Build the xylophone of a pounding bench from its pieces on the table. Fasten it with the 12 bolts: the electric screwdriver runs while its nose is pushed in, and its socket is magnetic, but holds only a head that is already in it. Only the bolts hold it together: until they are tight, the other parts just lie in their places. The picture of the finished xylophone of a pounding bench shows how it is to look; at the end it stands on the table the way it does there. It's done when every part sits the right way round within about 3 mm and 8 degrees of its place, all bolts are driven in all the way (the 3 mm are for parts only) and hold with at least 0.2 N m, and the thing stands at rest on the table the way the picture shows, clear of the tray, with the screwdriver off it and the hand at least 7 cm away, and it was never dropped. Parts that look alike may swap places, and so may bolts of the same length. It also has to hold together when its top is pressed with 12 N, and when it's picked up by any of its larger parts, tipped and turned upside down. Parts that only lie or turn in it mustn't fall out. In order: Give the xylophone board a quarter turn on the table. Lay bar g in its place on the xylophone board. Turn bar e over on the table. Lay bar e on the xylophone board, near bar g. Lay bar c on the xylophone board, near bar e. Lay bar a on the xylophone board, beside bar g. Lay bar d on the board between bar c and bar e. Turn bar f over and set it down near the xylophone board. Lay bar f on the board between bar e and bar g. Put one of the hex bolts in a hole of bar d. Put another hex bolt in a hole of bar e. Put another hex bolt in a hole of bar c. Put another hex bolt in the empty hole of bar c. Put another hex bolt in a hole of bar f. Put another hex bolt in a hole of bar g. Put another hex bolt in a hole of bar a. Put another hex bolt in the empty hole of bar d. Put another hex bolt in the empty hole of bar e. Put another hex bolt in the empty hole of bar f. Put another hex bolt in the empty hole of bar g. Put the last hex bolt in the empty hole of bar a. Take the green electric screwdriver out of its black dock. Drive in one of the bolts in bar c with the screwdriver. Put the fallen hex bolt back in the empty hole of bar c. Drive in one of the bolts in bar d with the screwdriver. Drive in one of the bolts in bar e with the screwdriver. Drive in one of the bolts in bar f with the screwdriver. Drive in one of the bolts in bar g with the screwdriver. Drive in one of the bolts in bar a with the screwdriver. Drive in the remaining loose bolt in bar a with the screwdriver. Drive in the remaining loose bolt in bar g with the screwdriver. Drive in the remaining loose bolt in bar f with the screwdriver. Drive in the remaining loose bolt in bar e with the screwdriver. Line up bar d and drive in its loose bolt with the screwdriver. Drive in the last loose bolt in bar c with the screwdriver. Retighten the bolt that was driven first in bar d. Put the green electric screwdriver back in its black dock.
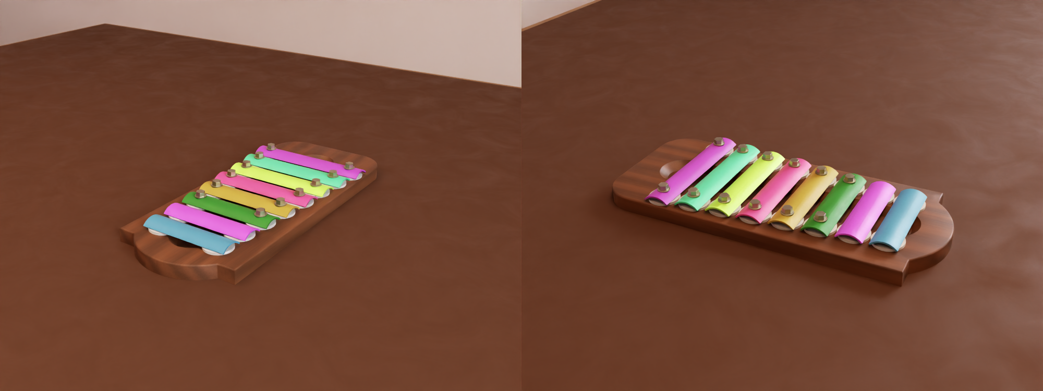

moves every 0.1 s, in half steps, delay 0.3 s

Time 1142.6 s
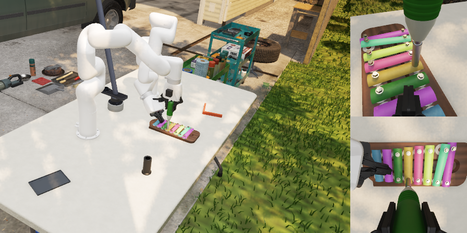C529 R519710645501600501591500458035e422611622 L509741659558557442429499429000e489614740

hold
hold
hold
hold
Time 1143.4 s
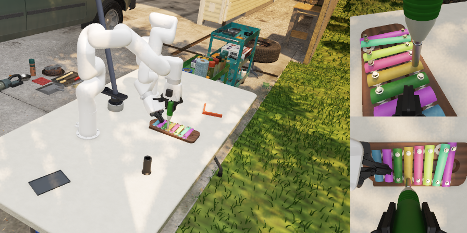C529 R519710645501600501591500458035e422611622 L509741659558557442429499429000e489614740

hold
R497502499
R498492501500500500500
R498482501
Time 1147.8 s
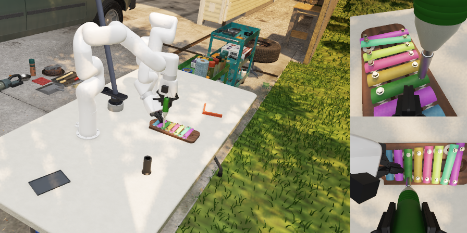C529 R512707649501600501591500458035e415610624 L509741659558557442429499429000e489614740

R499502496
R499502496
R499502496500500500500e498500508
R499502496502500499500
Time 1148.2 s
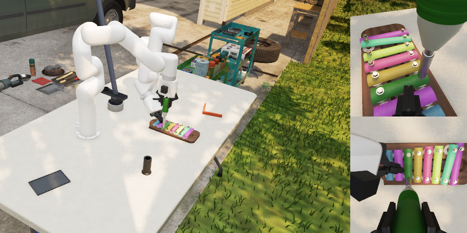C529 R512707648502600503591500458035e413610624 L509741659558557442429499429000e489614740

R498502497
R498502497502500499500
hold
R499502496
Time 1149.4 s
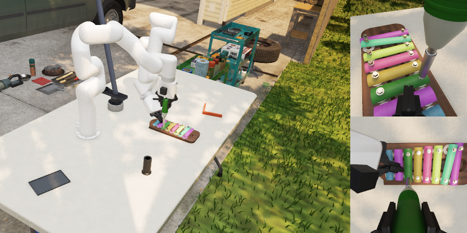C529 R512707646503600507591500458035e411610626 L509741659558557442429499429000e489614740

hold
hold
R499502498
hold
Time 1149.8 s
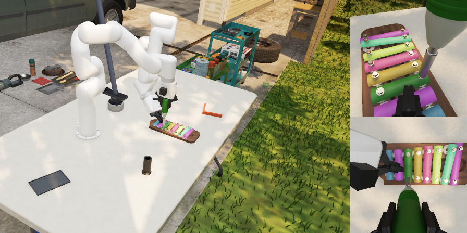C529 R511707645503600508591501458035e410610626 L509741659558557442429499429000e489614740

hold
hold
hold
hold
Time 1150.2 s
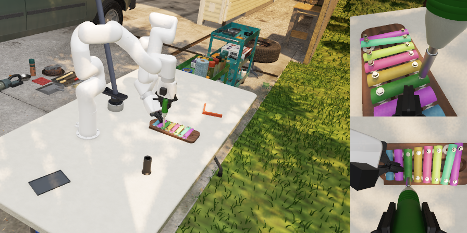C529 R511707645503600508591500458035e410610626 L509741659558557442429499429000e489614740

hold
hold
hold
hold
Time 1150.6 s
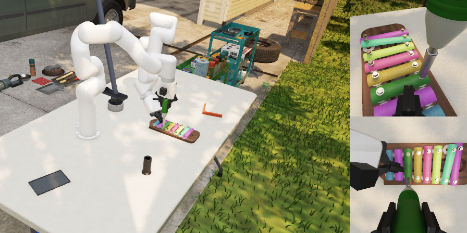C529 R511707645503600508591500458035e410610626 L509741659558557442429499429000e489614740

hold
hold
hold
hold
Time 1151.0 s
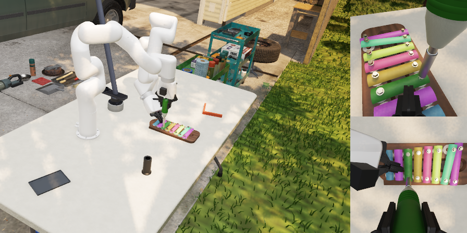C529 R511707645503600508591500458035e410610626 L509741659558557442429499429000e489614740

hold
hold
hold
hold
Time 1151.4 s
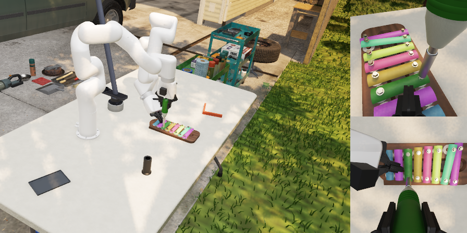C529 R511707645503600508591500458035e410610626 L509741659558557442429499429000e489614740

hold
hold
hold
hold
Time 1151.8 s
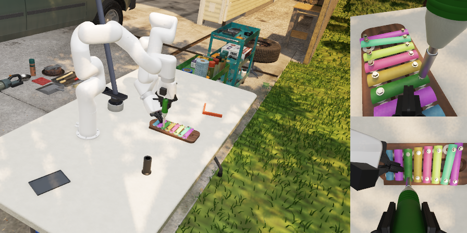C529 R511707645503600508591500458035e410610626 L509741659558557442429499429000e489614740

hold
hold
hold
hold
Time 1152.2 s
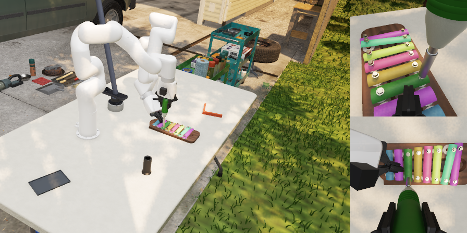C529 R511707645503600508591500458035e410610626 L509741659558557442429499429000e489614740

hold
hold
hold
hold
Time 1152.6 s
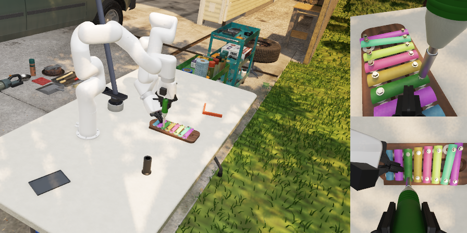C529 R511707645503600508591500458035e410610626 L509741659558557442429499429000e489614740

hold
hold
hold
hold
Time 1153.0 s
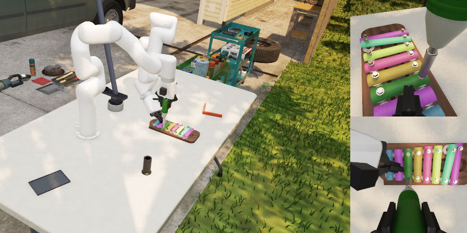C529 R511707645503600508591500458035e410610626 L509741659558557442429499429000e489614740

hold
hold
hold
hold
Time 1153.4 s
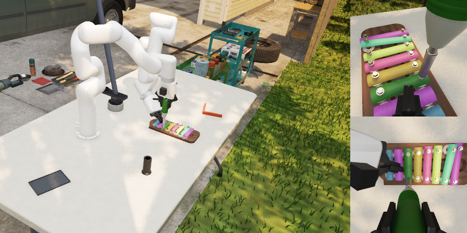C529 R511707645503600508591500458035e410610626 L509741659558557442429499429000e489614740

hold
hold
hold
hold
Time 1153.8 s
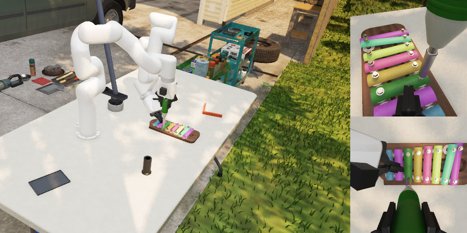C529 R511707645503600508591500458035e410610626 L509741659558557442429499429000e489614740

hold
hold
hold
hold
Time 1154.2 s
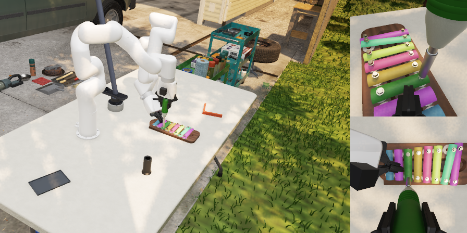C529 R511707645503600508591500458035e410610626 L509741659558557442429499429000e489614740

hold
hold
R499504498500500500500
R498506494503500498500
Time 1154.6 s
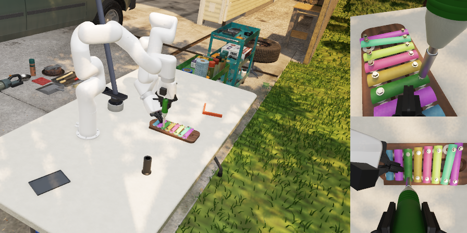C529 R511707645503600508591500458035e410610626 L509741659558557442429499429000e489614740

R496506491506500498500
R498506489506500498500
R496510491508500497500
R496510491508500497500
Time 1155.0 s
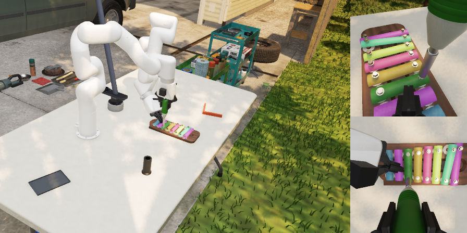C529 R511708645504599511591501458035e410610626 L509741659558556442429499429000e489614740

R498512494
R499504496502500499500
hold
hold
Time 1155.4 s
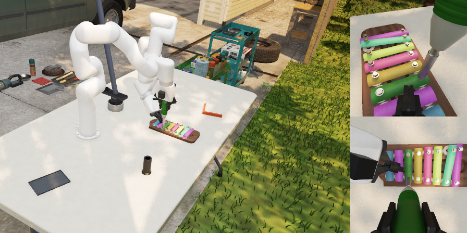C529 R510709642506598517591502458035e408610626 L509741659558556442429499429000e489614740

hold
hold
hold
hold
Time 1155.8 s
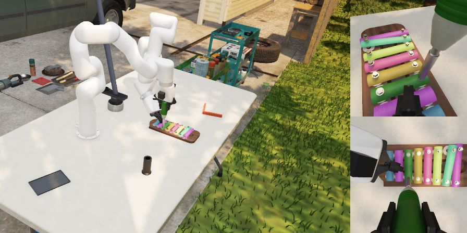C529 R510709642506598518591502458035e408610626 L509741659558557442429499429000e489614740

R501502504496500501500
R503502508493500500500
R502502511491498501500
R504502509492500503500
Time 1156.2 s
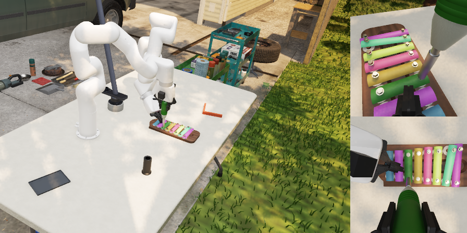C529 R510709642506598518591502458035e408610626 L509741659558557442429499429000e489614740

R505500511491500501500
R502500511491500501500
R502500511491500501500
R502500511492500503500
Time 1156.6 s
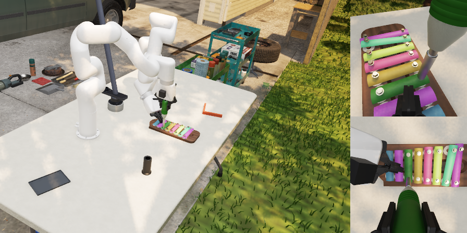C529 R511709644504599513591502458035e409610626 L509741659558557442429499429000e489614740

R503500512492500503500
R503500512492500503500
R503500512492498503500
R503500512492498503500
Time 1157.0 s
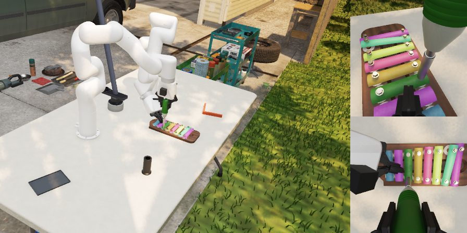C529 R512708646503600508591501458035e411610626 L509741659558557442429499429000e489614740

hold
R501504504
R501508502
R501510502500500500500
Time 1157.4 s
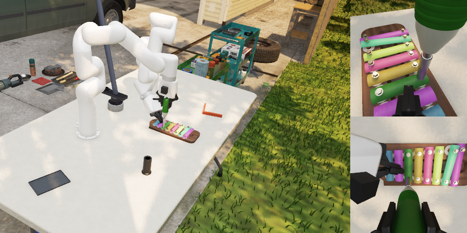C529 R512708649501600502591500459035e414610625 L509741659558557442429499429000e489614740

hold
R500508500
R500508500
R500508500
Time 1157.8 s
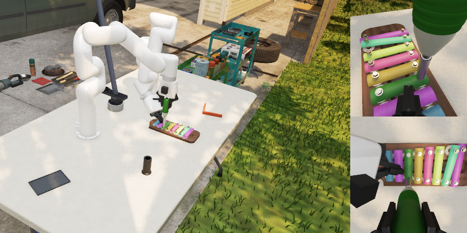C529 R512709649501600501591500459035e415610625 L509741659558556442429499429000e489614740

R500508500
R500508500
R500510500
hold
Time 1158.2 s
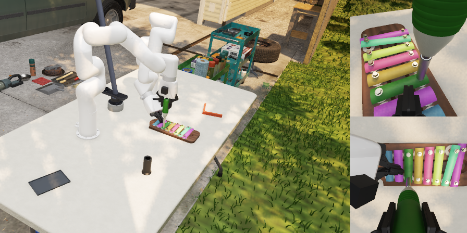C529 R512709649501600501591500459035e415610625 L509741659558556442429499429000e489614740

hold
R498510501
hold
R500510500
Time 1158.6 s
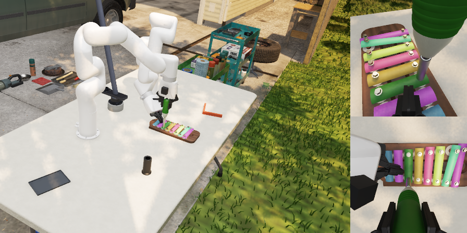C529 R512709649501600501591500459035e415610625 L509741659558556442429499429000e489614740

R500510500
R500510500
hold
R498512501
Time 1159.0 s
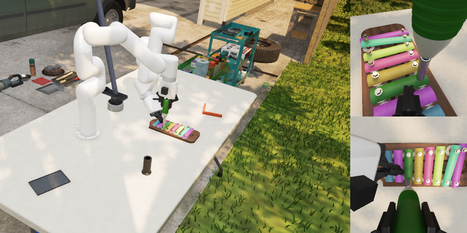C529 R513710649501600501591500459035e416610625 L509741659558556442429499429000e489615740

hold
hold
R499512498
R499512498
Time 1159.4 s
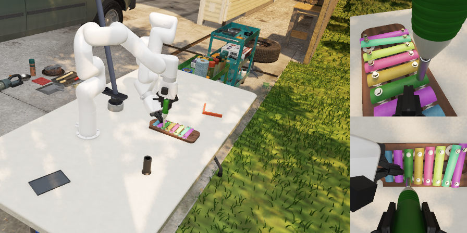C529 R513710649501600501591500459035e416610625 L509741659558556442429499429000e489615740

hold
hold
hold
R497512499
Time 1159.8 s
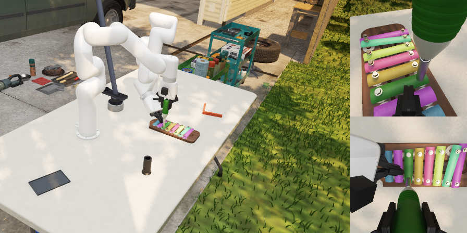C529 R513710649501600501591500459035e416610624 L509741659558556442429499429000e489615740

R497510499
hold
hold
hold
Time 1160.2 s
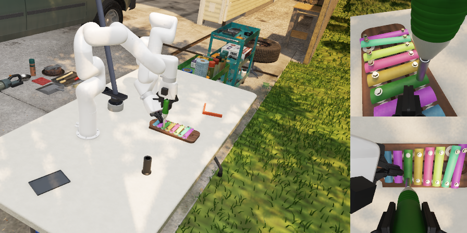C529 R513710649501600501591499459035e416610625 L509741659558556442429499429000e489615740

hold
hold
hold
hold
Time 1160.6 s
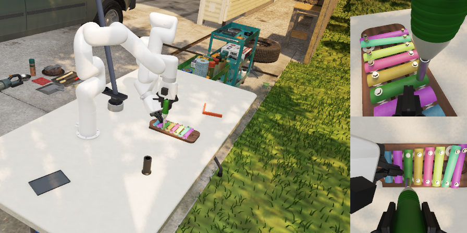C529 R513710649501600501591499459035e416610625 L509741659558556442429499429000e489615740

hold
hold
hold
hold
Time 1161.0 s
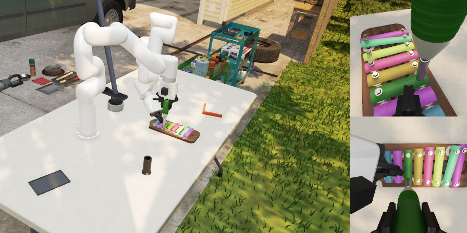C529 R513710649501600501591499459035e416610625 L509741659558556442429499429000e489615740

hold
hold
hold
hold
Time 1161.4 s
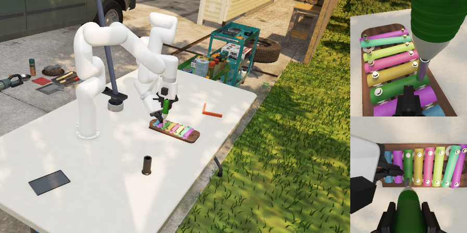C529 R513710649501600501591499459035e416610625 L509741659558556442429499429000e489615740

hold
hold
hold
hold
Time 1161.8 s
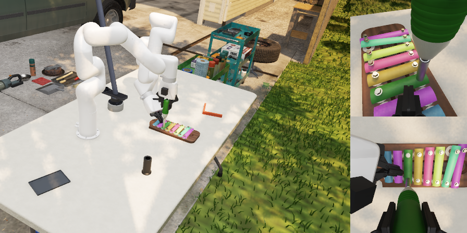C529 R513710649501600501591499459035e416610625 L509741659558556442429499429000e489615740

hold
hold
hold
R497504499
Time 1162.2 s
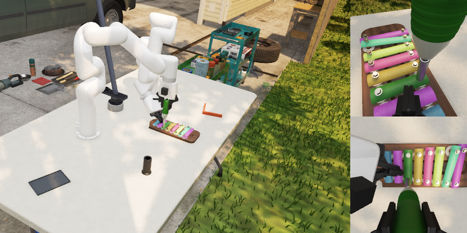C529 R513710649501600501591499459035e416610625 L509741659558556442429499429000e489615740

R497494499
R497482499
R500476500
R508470509504500502500
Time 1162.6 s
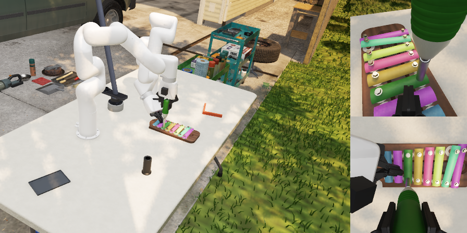C529 R513710649502600501591499459035e416610625 L509741659558556442429499429000e489614740

R522478522509502503500
R530494531512502504500
R533500536515500504500
R536498536515498504500
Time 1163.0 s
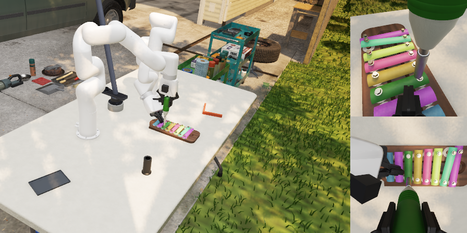C529 R513706650501600503591500458035e414610625 L509741659558557442429499429000e489614740

R529500529513500506500
R520498520509500503500
hold
hold
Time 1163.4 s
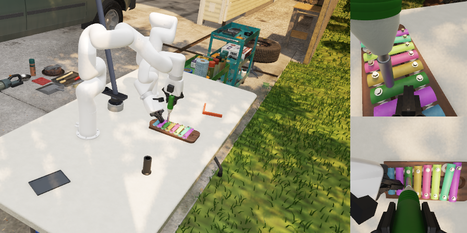C529 R520706657497599513591508459035e424611621 L509741659558557442429499429000e489614740

hold
hold
hold
R500498500
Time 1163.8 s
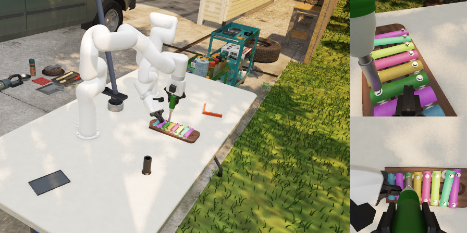C529 R522706659496599516591510459035e427612620 L509741659558556442429499429000e489614740

hold
hold
hold
R500500500
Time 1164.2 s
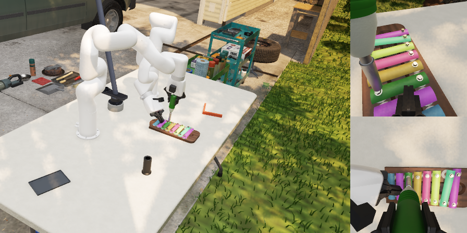C529 R522706659496599516591510459035e427612620 L509741659558557442429499429000e489614740

R500502500501500502500
R500506500
R500504500
R500504500
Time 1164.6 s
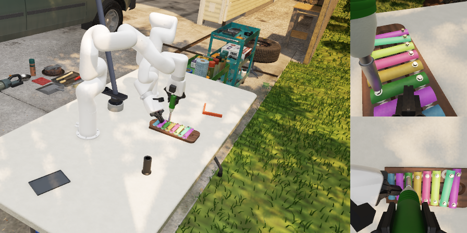C529 R522706659496599516591510459035e427612620 L509741659558557442429499429000e489614740

hold
R499502503
hold
R498502504
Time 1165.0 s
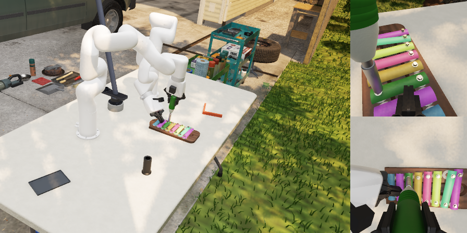C529 R522707659495598517591511459035e428612620 L509741659558557442429499429000e489614740

R498502504499500498500
R498502504
R498502504
R498502504500500500500
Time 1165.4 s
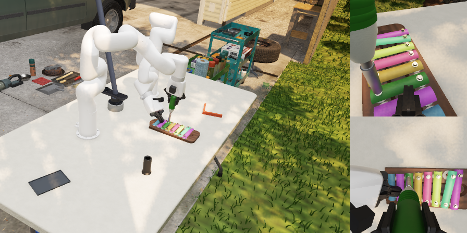C529 R522708659495599517591511459035e428612620 L509741659558557442429499429000e489614740

R499502506
R499502506498500501500
R499504506
R497504507499500498500
